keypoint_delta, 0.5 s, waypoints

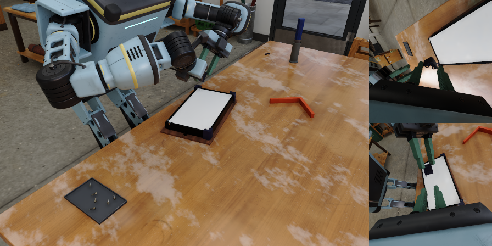R 26 433 939, 20 68 70, 89 18 -43, 18. L 68 448 1032, -42 71 -56, 76 62 22, 36. Base. Camera 645, 0 55 84, 100 0 0

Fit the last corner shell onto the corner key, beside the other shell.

R505465438499500501499500501 L468500476507518534525528507
